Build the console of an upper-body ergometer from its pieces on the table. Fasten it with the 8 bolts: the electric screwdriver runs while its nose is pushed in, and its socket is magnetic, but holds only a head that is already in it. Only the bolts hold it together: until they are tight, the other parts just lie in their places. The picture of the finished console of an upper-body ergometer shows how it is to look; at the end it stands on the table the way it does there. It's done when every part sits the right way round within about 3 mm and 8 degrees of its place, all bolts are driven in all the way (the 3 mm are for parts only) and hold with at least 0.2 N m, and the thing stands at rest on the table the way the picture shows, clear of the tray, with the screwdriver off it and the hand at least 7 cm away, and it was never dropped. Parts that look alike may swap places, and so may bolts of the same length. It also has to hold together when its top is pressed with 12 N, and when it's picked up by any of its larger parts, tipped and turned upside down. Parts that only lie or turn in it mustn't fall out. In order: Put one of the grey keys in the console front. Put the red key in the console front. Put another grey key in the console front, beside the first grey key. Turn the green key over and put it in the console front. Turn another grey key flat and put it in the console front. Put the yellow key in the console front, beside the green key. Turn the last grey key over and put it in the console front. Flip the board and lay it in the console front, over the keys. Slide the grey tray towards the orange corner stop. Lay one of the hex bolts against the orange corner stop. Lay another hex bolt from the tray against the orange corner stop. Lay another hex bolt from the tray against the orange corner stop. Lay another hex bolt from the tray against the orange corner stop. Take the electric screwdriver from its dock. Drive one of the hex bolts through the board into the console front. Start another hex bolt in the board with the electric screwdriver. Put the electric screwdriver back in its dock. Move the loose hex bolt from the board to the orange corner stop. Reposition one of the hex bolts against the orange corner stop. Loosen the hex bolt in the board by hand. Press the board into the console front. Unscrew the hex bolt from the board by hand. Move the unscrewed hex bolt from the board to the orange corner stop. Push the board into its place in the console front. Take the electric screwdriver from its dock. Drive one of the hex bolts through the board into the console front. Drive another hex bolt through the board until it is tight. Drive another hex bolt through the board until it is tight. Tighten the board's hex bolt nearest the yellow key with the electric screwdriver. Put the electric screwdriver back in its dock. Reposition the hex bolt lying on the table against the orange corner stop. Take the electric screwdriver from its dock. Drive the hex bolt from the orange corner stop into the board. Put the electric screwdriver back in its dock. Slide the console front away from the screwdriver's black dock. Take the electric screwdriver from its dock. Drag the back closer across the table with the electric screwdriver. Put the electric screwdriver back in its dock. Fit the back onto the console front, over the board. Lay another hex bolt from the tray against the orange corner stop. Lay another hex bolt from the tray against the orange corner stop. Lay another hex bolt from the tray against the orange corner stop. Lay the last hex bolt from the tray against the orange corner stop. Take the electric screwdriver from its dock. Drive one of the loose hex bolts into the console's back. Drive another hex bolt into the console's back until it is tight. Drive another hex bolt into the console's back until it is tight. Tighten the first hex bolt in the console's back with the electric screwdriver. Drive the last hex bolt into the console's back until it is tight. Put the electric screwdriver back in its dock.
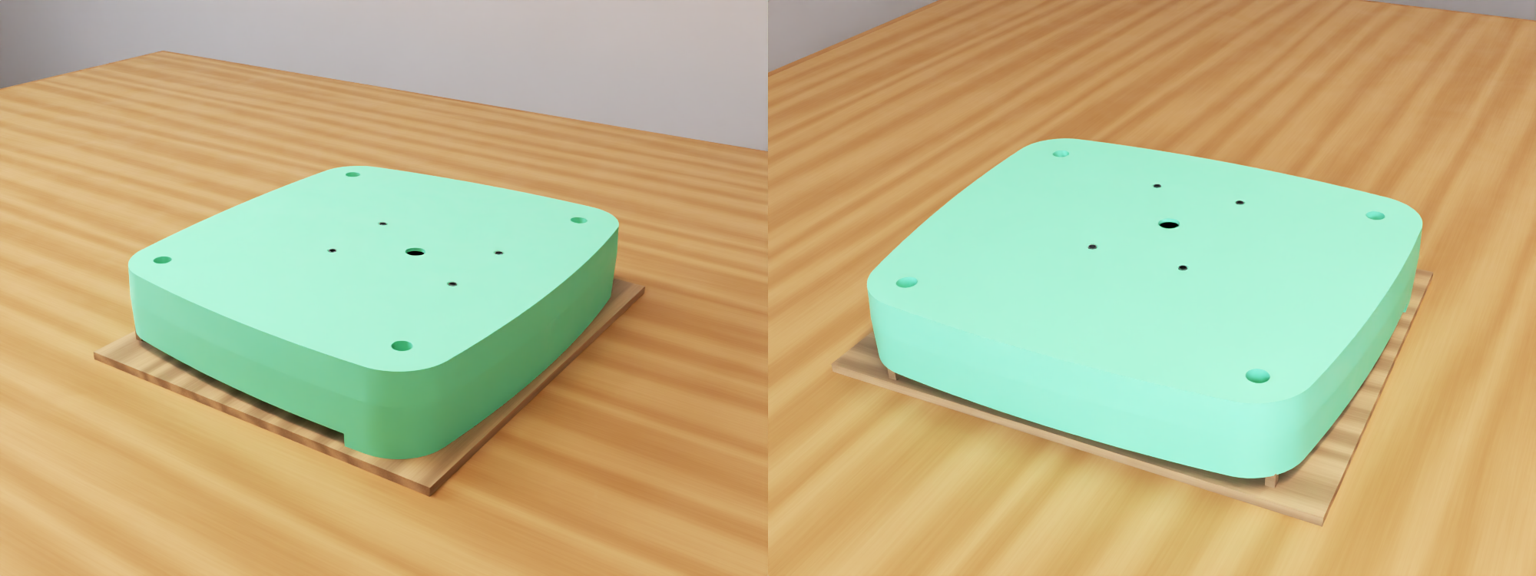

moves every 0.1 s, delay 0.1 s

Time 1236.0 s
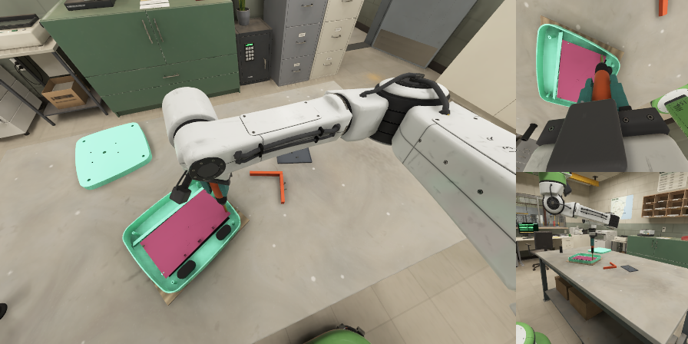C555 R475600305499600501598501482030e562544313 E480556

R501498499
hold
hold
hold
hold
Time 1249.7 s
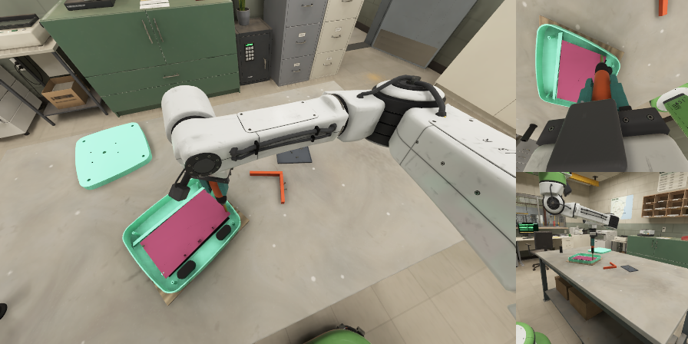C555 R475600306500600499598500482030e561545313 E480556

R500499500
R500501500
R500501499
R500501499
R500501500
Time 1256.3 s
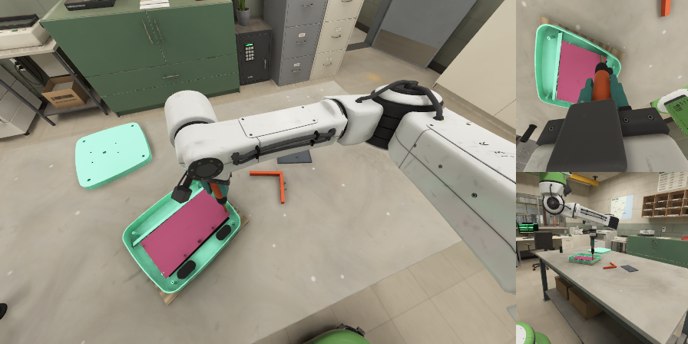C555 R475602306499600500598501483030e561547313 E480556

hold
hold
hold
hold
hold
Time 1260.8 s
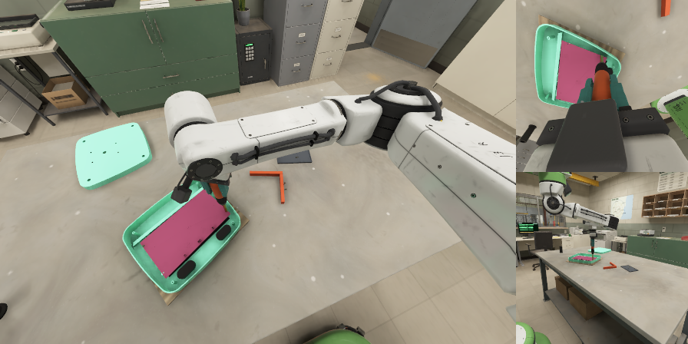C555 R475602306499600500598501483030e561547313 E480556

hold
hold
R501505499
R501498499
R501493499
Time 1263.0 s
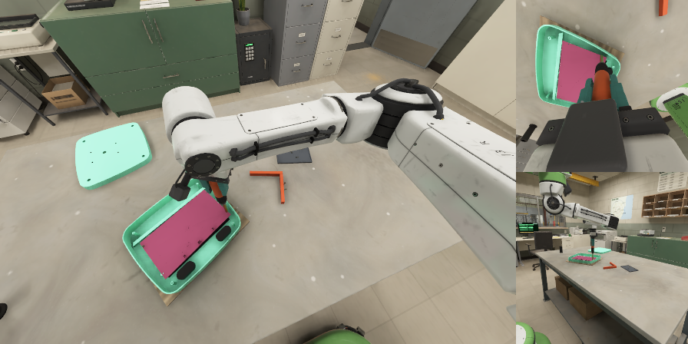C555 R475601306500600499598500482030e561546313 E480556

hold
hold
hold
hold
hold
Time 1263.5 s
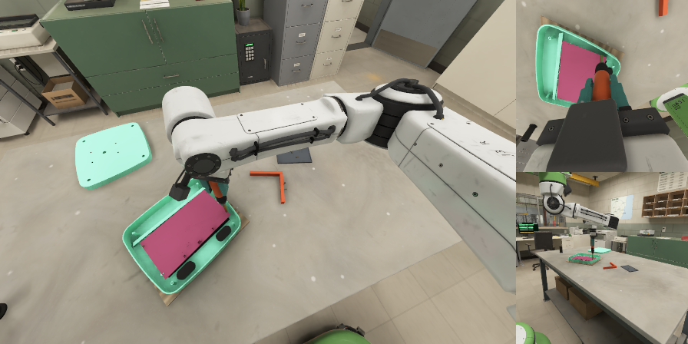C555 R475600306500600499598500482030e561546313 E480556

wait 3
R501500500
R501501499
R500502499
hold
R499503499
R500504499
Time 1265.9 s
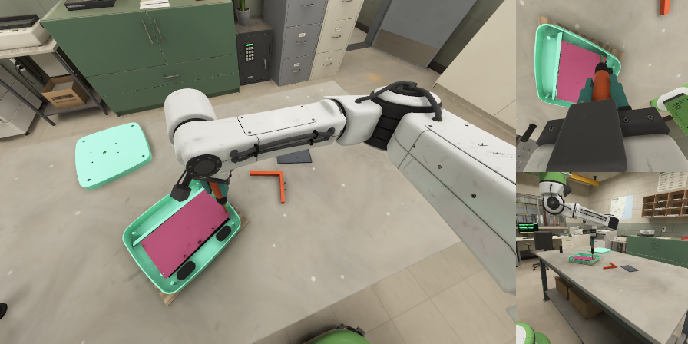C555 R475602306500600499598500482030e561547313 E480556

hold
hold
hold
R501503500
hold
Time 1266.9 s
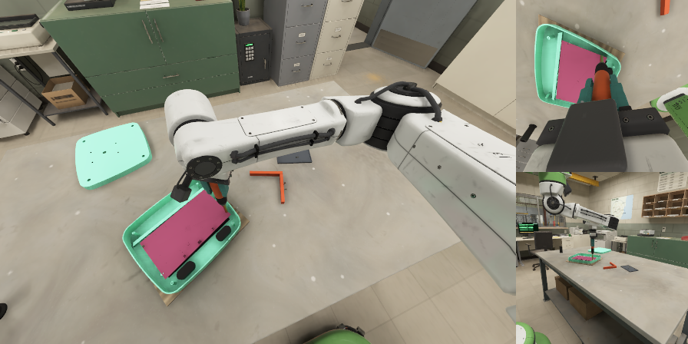C555 R475602306499600499598500482030e561547312 E480556

hold
hold
hold
hold
R501504500
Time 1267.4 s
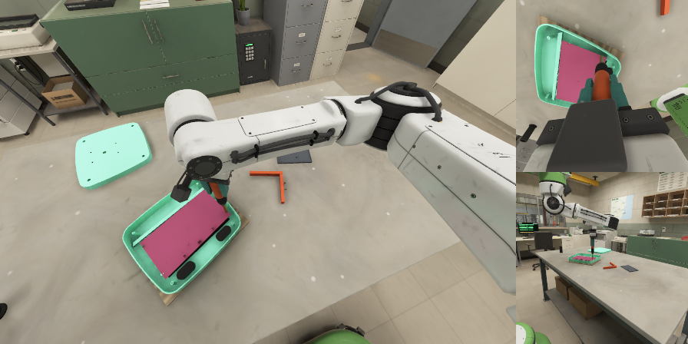C555 R475602306499600499598500482030e561547312 E480556

hold
R500504500
R500504500
hold
R501504500
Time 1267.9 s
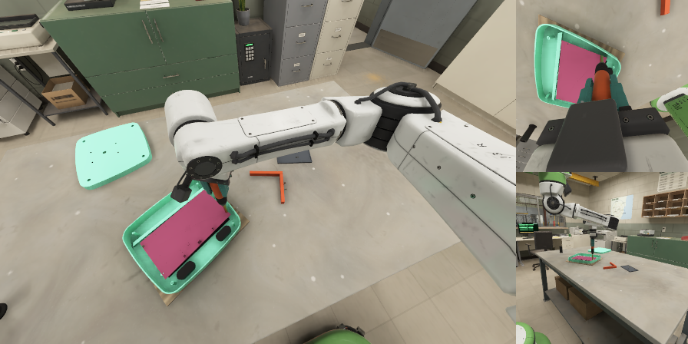C555 R475602306500600499598500482030e561547312 E480556

hold
hold
hold
hold
hold
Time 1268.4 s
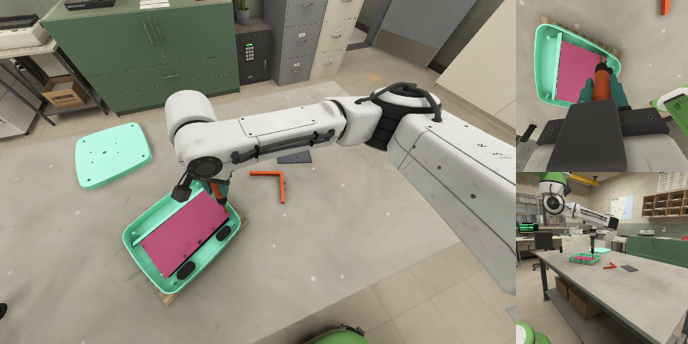C555 R475602306499600499598500482030e561548312 E480556

hold
hold
hold
hold
hold
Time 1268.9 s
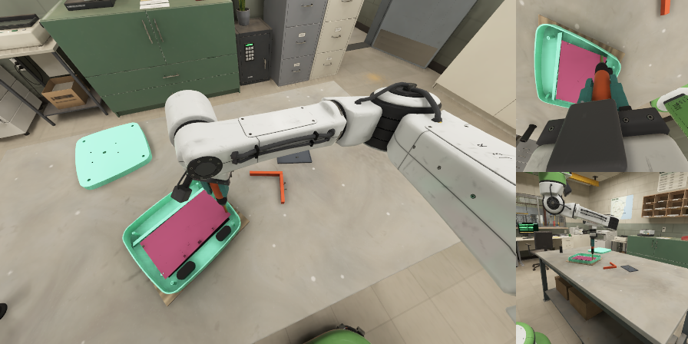C555 R475602306499600499598500482030e561547312 E480556

hold
hold
hold
hold
hold
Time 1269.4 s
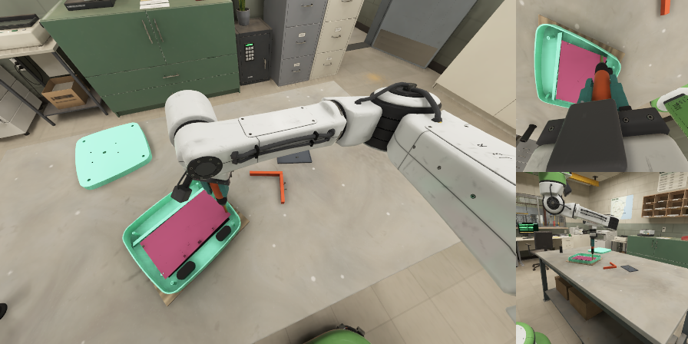C555 R475602306499600499598500482030e561548312 E480556

hold
hold
hold
R500505500
hold
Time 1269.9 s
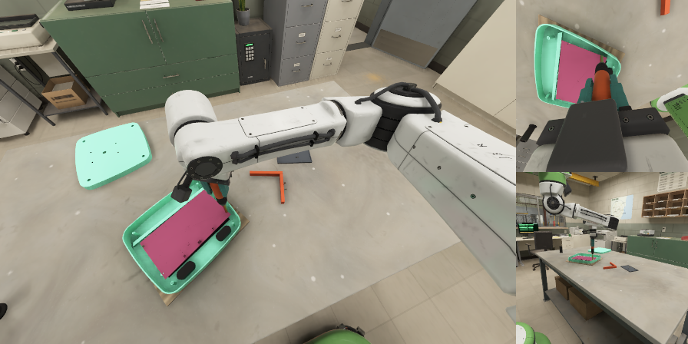C555 R475602306499600499598500482030e561548312 E480556

hold
R501506500
hold
hold
hold
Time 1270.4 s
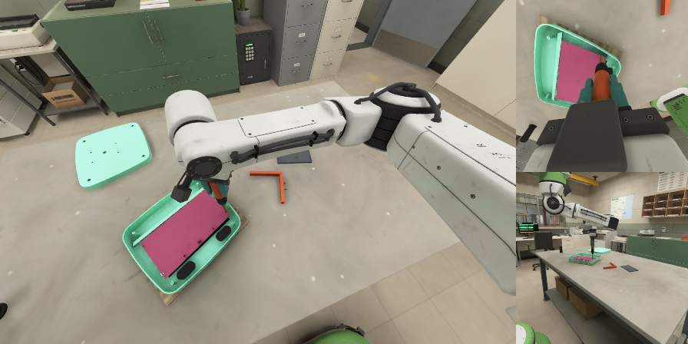C555 R475602306499600499598500482030e561548312 E480556

hold
hold
hold
hold
hold
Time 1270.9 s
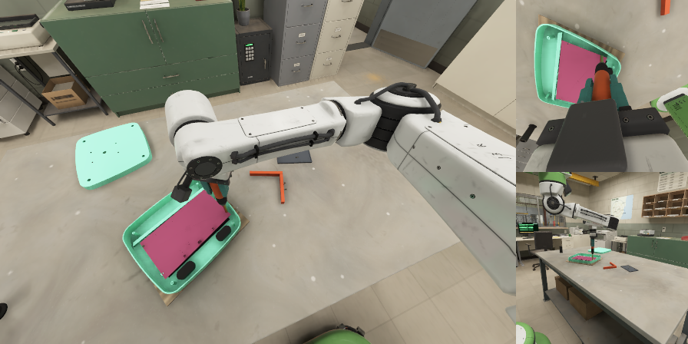C555 R475602306499600499598500482030e561548312 E480556

hold
hold
hold
hold
hold
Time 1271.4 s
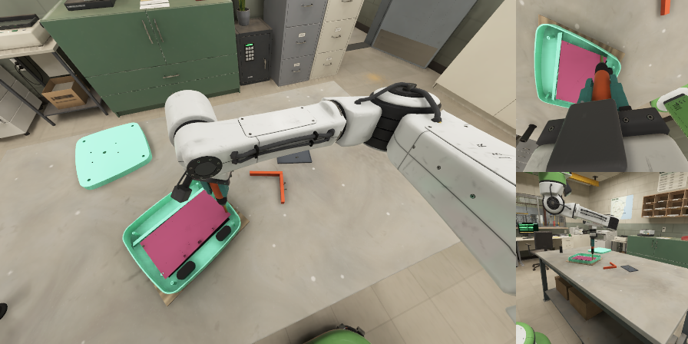C555 R475602306499600499598500482030e561548312 E480556

hold
hold
hold
hold
hold
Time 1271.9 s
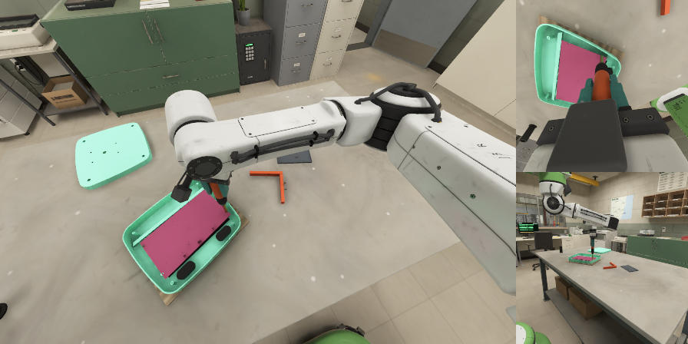C555 R475602306499600499598500482030e561548312 E480556

R501507500
hold
hold
hold
hold
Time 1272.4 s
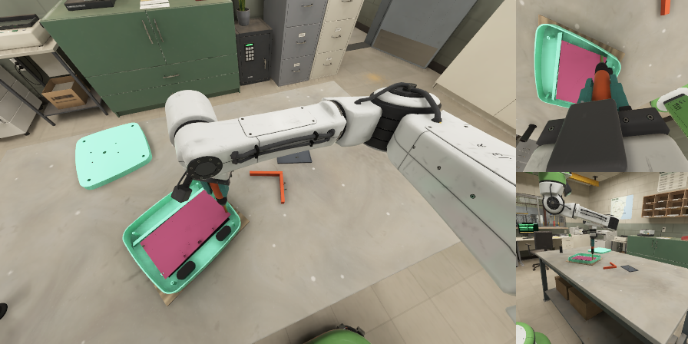C555 R475602306499600499598501482030e561548312 E480556

hold
hold
hold
hold
hold
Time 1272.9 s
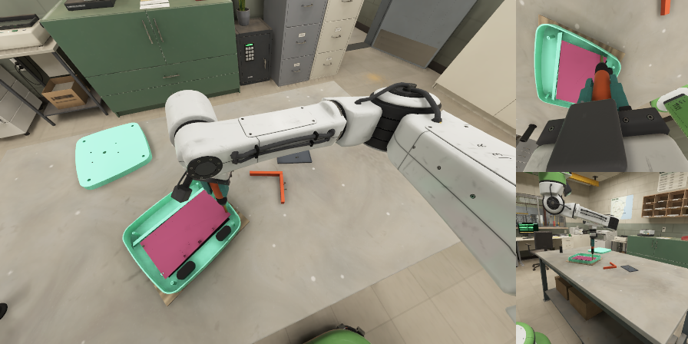C555 R475602306499600499598501482030e561548312 E480556

hold
hold
hold
hold
hold
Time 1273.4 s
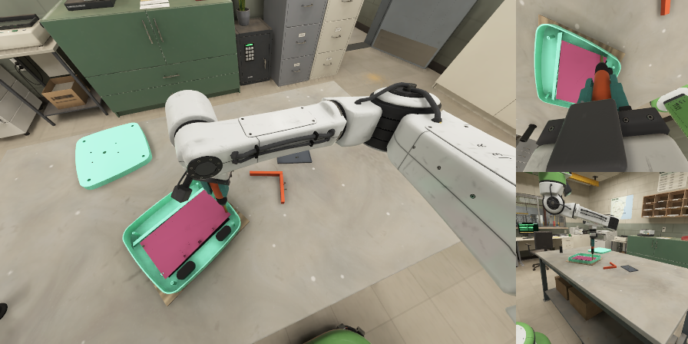C555 R475602306499600499598501483030e561548312 E480556

hold
hold
R500506500
R500500500
R500494500
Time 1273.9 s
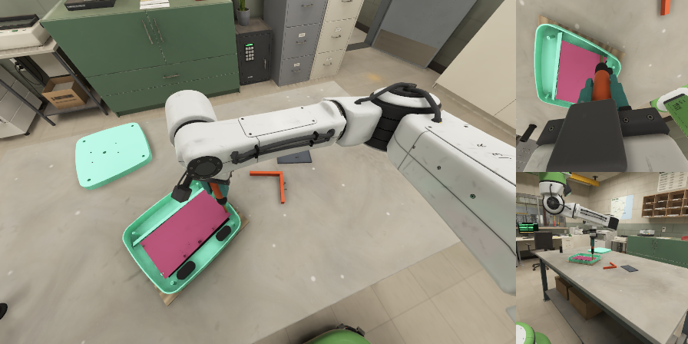C555 R475602306500600499598500482030e561547313 E480556

R500493500
hold
hold
hold
hold
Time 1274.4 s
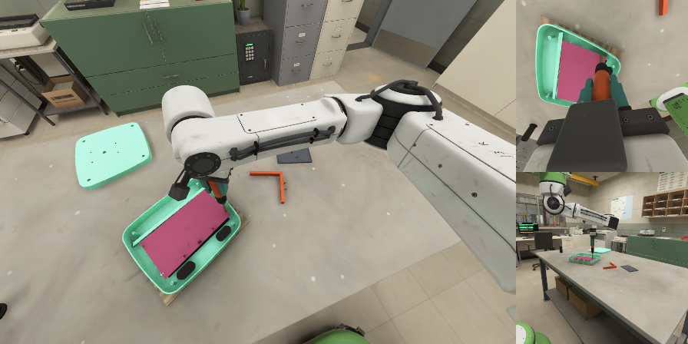C555 R475600306500600499598500482030e561547313 E480556

hold
R501498500
hold
hold
R500498500
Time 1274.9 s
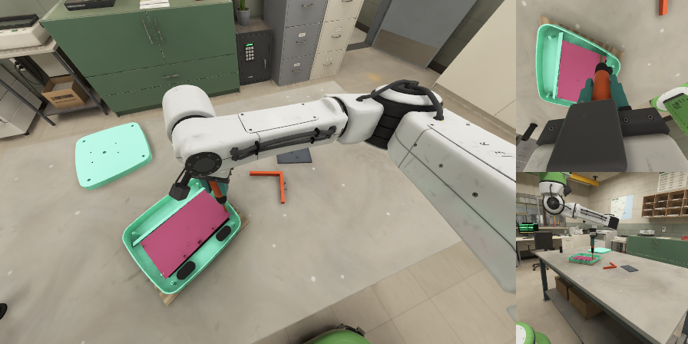C555 R475600306499600499598500482030e561547313 E480556

R500499500
R500501500
R501502500
R501502500
R501501500
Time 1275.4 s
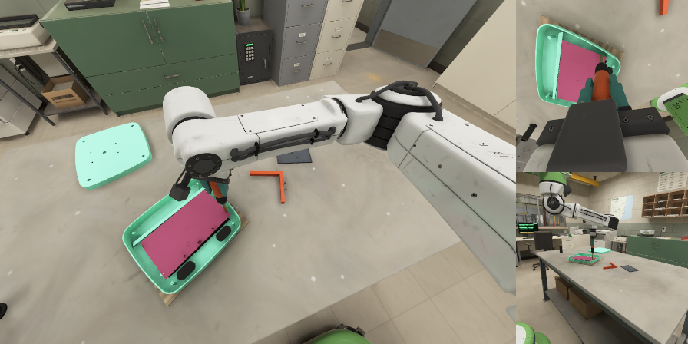C555 R475601306499600499598500482030e561547312 E480556

R500502500
hold
R500499500
hold
hold
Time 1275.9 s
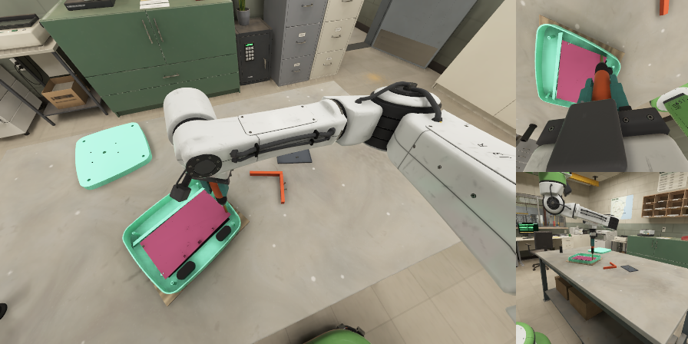C555 R475601306499600499598500482030e561547312 E480556

hold
hold
hold
hold
hold
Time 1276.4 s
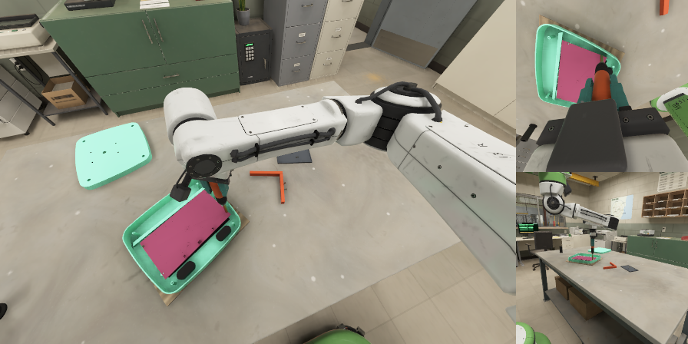C555 R475601306499600499598500482030e561547312 E480556

R500498500
R501497500
hold
hold
R500500500
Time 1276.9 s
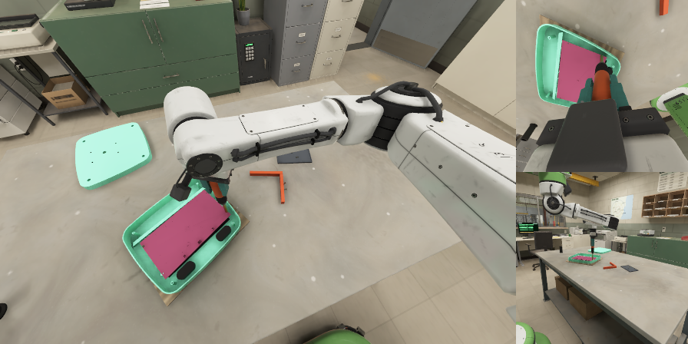C555 R475601306499600499598501482030e561547312 E480556

R500501500
R500502500
hold
R500499500
hold
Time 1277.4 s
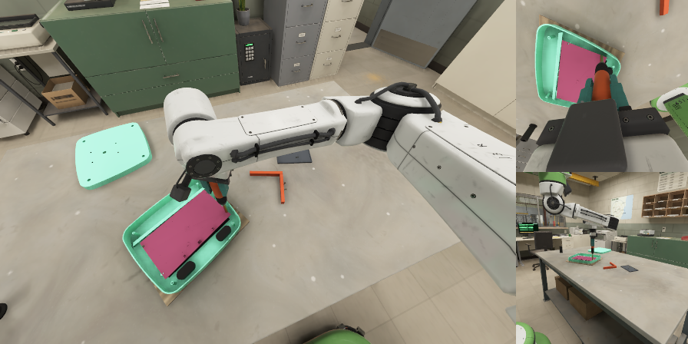C555 R475601306499600499598500482030e561547312 E480556

hold
hold
hold
hold
hold
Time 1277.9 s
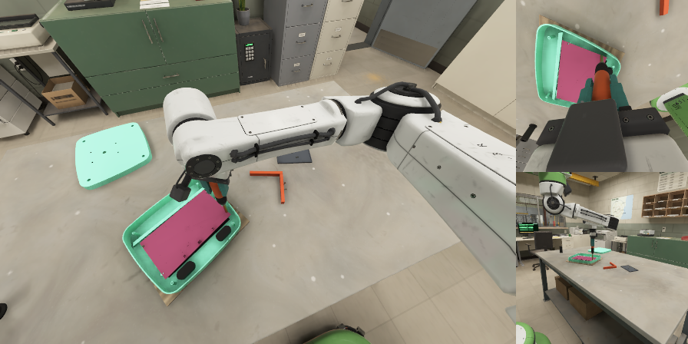C555 R475601306500600499598500482030e561547312 E480556

hold
hold
hold
hold
hold
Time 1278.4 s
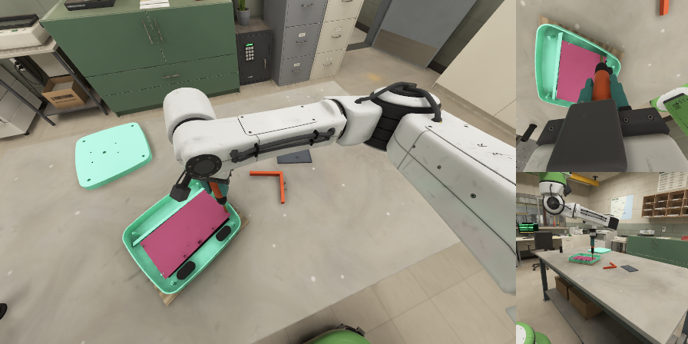C555 R475601306500600499598500482030e561547312 E480556

hold
hold
hold
hold
hold
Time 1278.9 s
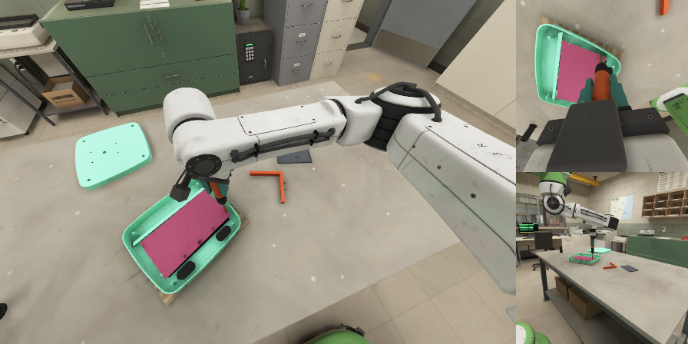C555 R475601306500600499598500482030e561547312 E480556

hold
hold
hold
hold
hold
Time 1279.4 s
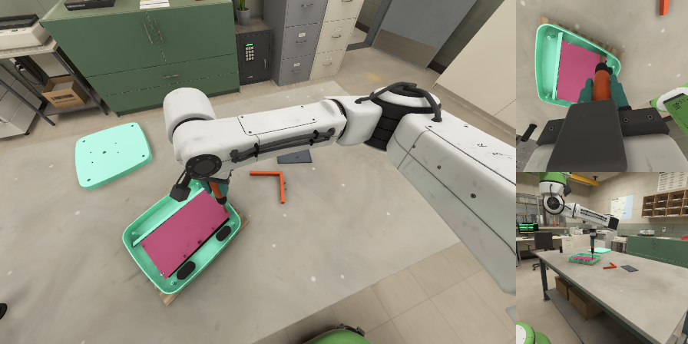C555 R475601306500600499598500482030e561547312 E480556

hold
hold
hold
hold
hold
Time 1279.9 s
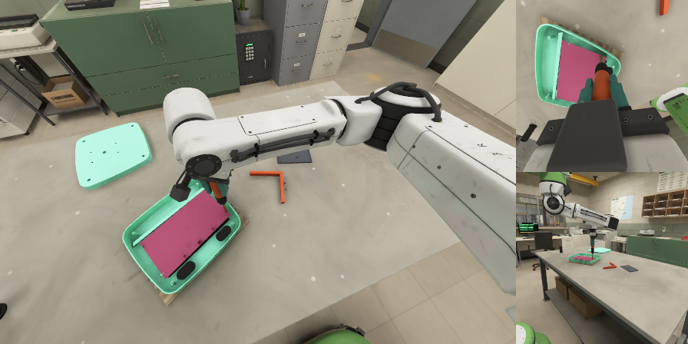C555 R475601306500600499598500482030e561547312 E480556

hold
hold
hold
hold
hold
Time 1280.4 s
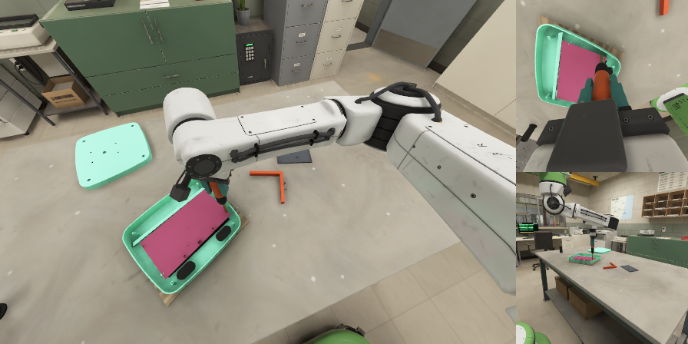C555 R475601306500600499598500482030e561547312 E480556

hold
hold
hold
hold
hold
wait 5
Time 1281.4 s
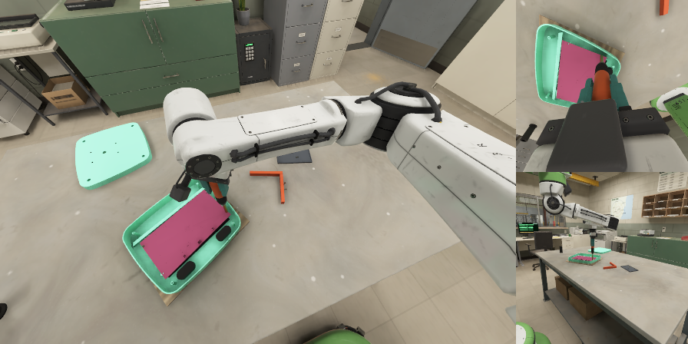C555 R475601306500600499598500482030e561547312 E480556

hold
hold
hold
hold
hold
